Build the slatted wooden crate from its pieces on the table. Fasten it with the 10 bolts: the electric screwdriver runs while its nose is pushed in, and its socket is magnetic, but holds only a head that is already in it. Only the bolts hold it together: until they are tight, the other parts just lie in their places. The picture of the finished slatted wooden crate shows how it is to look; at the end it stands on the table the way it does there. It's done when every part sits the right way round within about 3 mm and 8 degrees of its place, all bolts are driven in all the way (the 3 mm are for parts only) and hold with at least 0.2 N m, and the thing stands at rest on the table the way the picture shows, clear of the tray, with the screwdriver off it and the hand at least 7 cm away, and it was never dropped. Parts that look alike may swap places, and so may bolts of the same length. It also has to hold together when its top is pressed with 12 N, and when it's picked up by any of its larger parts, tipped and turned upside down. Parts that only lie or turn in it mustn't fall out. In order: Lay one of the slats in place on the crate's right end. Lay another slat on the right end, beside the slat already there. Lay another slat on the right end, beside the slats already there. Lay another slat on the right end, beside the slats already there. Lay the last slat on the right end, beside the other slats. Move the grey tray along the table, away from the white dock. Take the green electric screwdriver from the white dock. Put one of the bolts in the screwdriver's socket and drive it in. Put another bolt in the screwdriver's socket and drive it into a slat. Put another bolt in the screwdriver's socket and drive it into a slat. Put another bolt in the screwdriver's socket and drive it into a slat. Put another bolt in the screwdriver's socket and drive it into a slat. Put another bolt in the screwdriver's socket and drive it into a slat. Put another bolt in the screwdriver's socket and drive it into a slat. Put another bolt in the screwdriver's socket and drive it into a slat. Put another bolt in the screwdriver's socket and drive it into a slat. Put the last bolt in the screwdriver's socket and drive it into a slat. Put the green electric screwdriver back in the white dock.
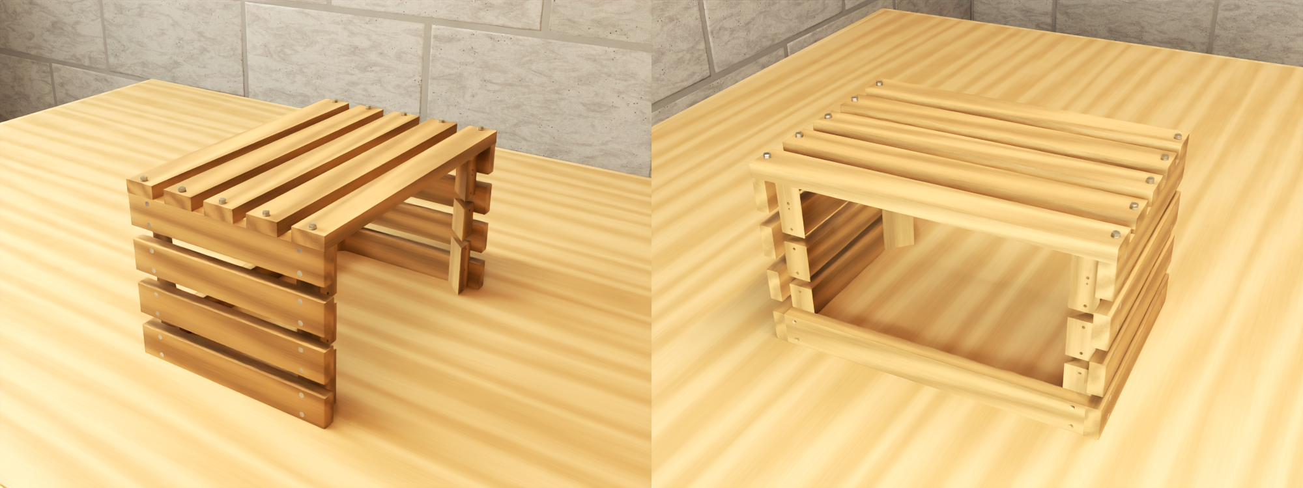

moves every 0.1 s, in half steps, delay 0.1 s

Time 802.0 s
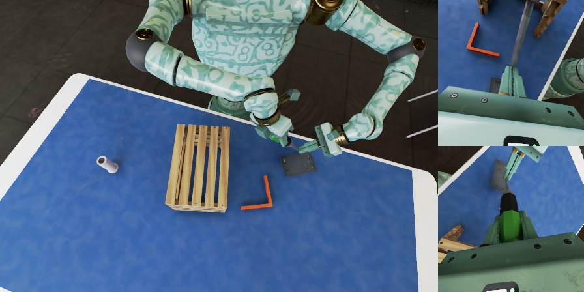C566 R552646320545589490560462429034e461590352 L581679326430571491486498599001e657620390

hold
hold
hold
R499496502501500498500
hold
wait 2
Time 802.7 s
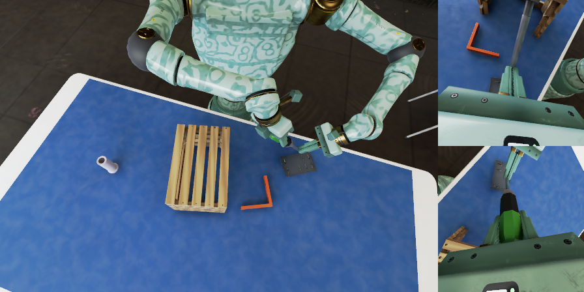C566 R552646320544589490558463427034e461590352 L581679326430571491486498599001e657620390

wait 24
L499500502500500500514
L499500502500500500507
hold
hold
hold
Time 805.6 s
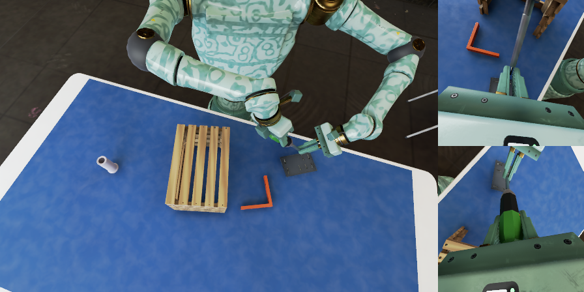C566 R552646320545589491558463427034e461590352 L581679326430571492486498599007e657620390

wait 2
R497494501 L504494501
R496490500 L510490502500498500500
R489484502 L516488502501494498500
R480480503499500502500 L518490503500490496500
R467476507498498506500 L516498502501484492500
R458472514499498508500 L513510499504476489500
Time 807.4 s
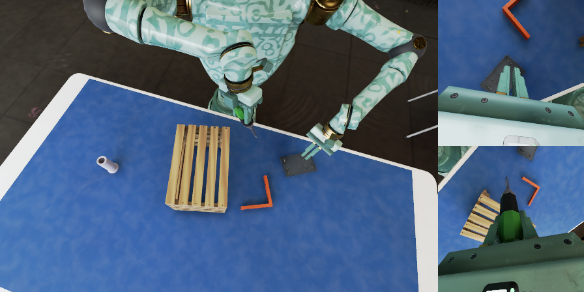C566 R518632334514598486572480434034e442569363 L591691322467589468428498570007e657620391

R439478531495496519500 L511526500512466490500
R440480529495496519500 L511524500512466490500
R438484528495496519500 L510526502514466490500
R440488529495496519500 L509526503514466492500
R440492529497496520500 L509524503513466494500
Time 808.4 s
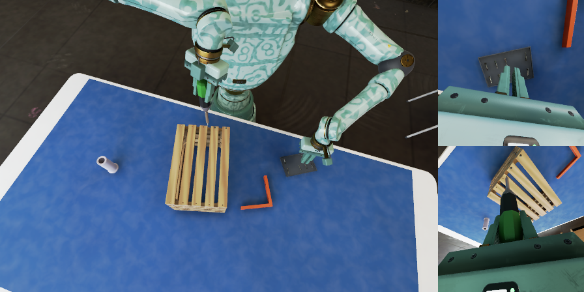C566 R489628347483596478580500441034e431559376 L597706322496598482401498513007e648626379

R494506504499500502500 L507524503515468499500
R499502502 L506524502515468501500
L506526502513470500500
L506528502513474500500
L501530503508482501500
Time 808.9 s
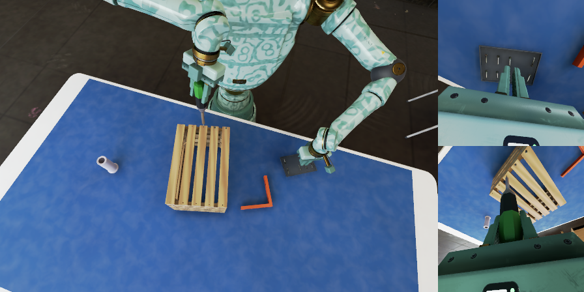C566 R488630348482596477580501441034e431559376 L599712322500600494401499485007e644629376

L501530503504488500500
L500526500502494501500
L502520501
L501510503
hold
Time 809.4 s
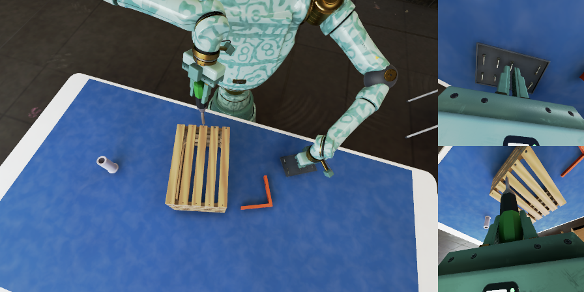C566 R488630348482596477580501441034e431559376 L600720323499600499403499475007e641634375

hold
hold
hold
hold
hold
hold
L500500500
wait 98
R500500500
R498504499
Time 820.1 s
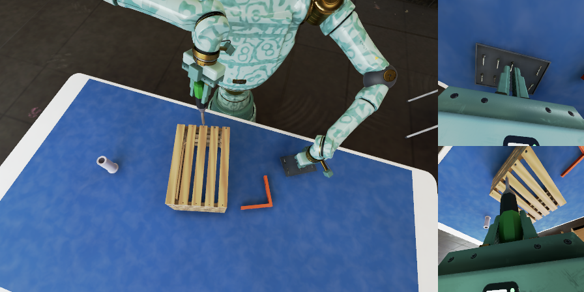C566 R488630348482596477580501441034e431559376 L599721323499600499403499475007e641634375

R497506501
R499506502
R501506503
R501504503
hold
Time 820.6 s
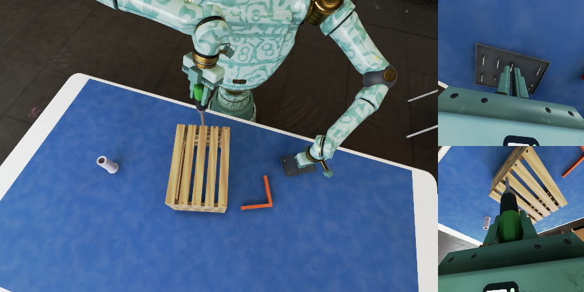C566 R487633348482596477580501441034e430561375 L599721323499600499403499475007e641634375

hold
hold
hold
hold
hold
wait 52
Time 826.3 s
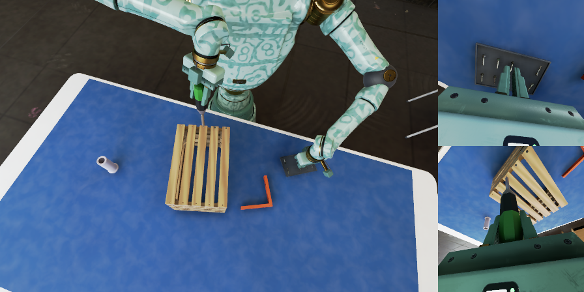C566 R487633348482596477580501441034e430561375 L599721323499600499403499475007e641634375

hold
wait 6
R502498501
R500500500 L500502500
R499502502 L500508500
R499506502 L499512502500498500500
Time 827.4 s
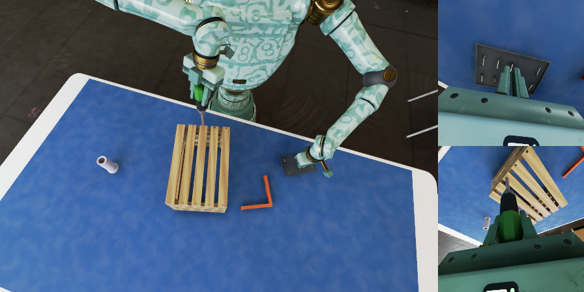C566 R487633348482596478580501441034e431561375 L599721323499600499403499475007e641634375

R499508502 L499514502
R499508502 L499512502
R499506502 L499510502
R501506503 L500506500
R501506503 L500504500500500500493
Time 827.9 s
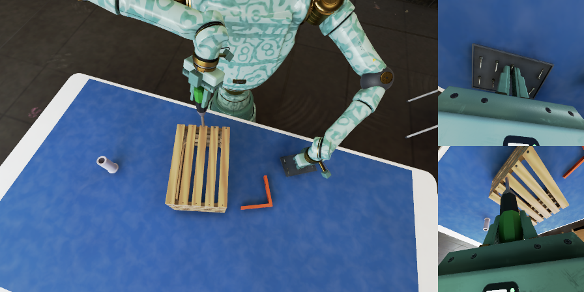C566 R487636348482596478580501441034e431562374 L599724323499600499403499474007e639636375

R500508500
R500508500
hold
R500506500500500500500
hold
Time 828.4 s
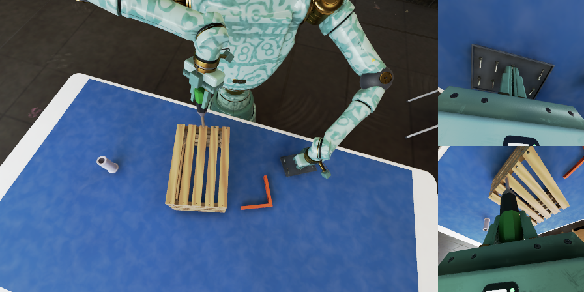C566 R488637348482596477581501441034e431562373 L599724323499600499403499474001e639636374

hold
L499498502
R499506502 L499492502
L500478500
L500466500500504500500
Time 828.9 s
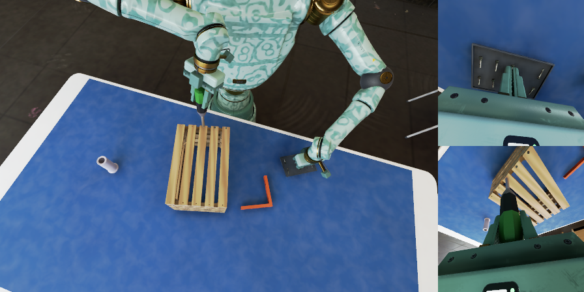C566 R488637348482596477581501441034e431562373 L599723323499600499403499474001e640635375

L498462499496512499500
R498506499 L496468499490522498500
L494472498488528498500
L492474499485532499500
L491474497483534500500
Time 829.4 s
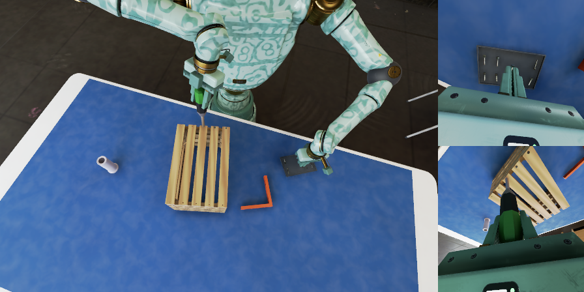C566 R488637348482596477581501441034e431562373 L598715322500600493401499488001e643631376

L490474498485534501500
R500506500 L490472498485534501500
L488472498484534503500
L488472498485534505500
L488472498485534505500
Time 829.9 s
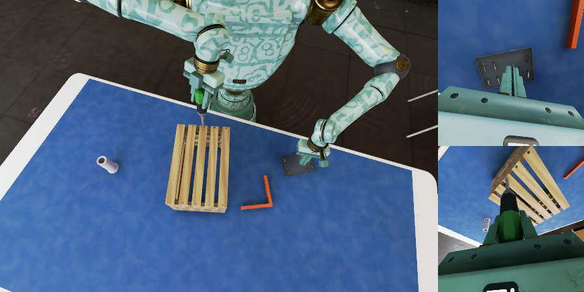C566 R488637348482596478581501441034e431562373 L595707322493597478403499524001e649626381

R497506501 L487472500485534505500e519482518
L487472500485534507500
L487474500486534508500
L487472500488534510500
R500506500 L487472501488534510500
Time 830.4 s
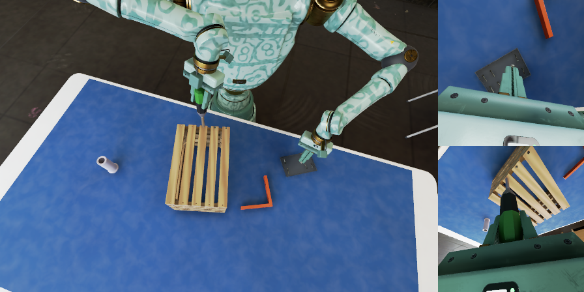C566 R487637348482596477581501441034e431563373 L591700322479593469416499554001e654622386

L484472503488534510500
L485472501488534510500
L487472501489534513500
L488472504491534514500
R499506502 L486472503491534514500
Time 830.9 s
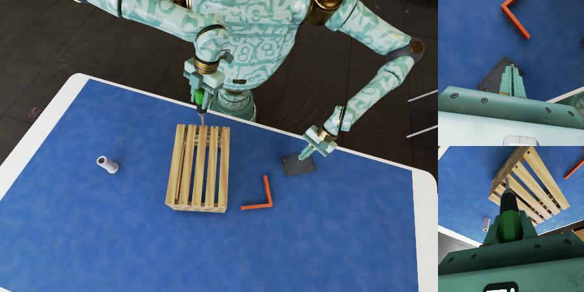C566 R488638348482596477581501441034e431563373 L587693323462587468434498575001e656620390

L486472503491534514500
L485472505493536514500
R498506499 L486472503494536515500
L485472505494534515500
L487474506494534515500
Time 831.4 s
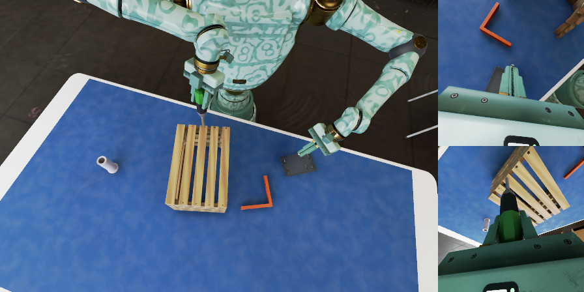C566 R488638348482596477581501441034e431563373 L583684324440578480465498594001e658619392

R499506502 L489476507497532514500
L490480505498522510500
L493488502498514506500
L497494501499506504500
hold
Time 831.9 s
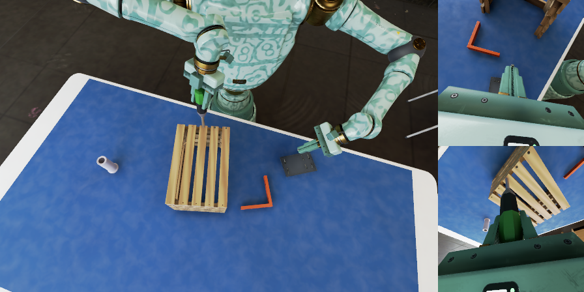C566 R488638348482596477581501441034e431563373 L581679326430571491486498599001e657620390

R500506500
hold
R498506499
hold
hold
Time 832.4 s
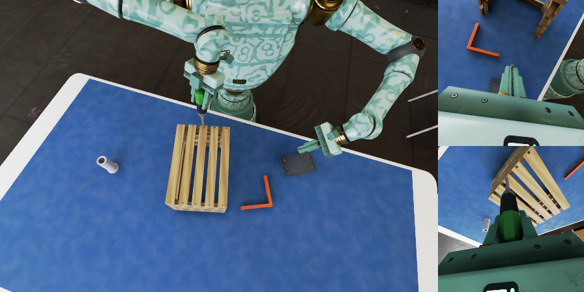C566 R488638348482596477581501441034e431563373 L581679326430571491485498599001e657620390

R499506502
hold
hold
hold
hold
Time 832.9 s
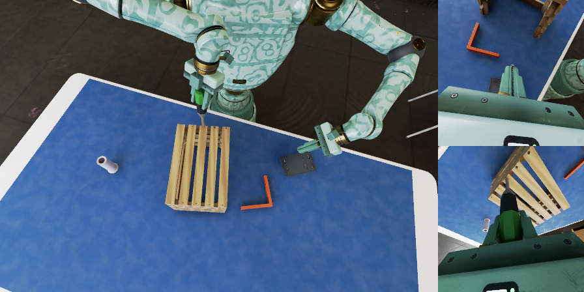C566 R488638348482596477581501441033e431563373 L581679326430571491485498599001e657620390

hold
hold
hold
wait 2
R498500499
R500494500
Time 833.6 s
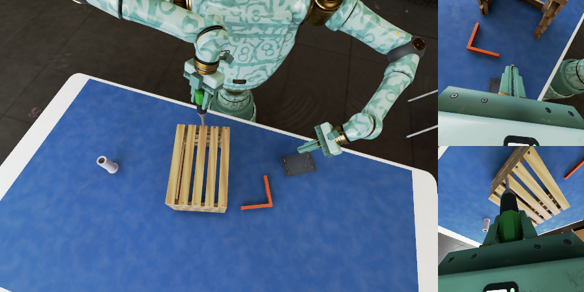C566 R488638348482596477581501441034e431563373 L581679326430571491485498599001e657620390

R499486502
R499474502
R499460502
R501460503
R502470501
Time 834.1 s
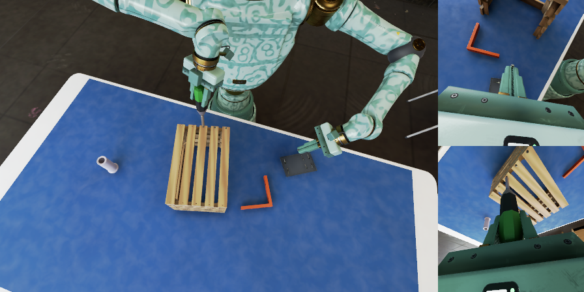C566 R487632348482596477581501441034e431559376 L581679326430571491485498599001e657620390

R501482498 L500500500
hold
hold
hold
hold
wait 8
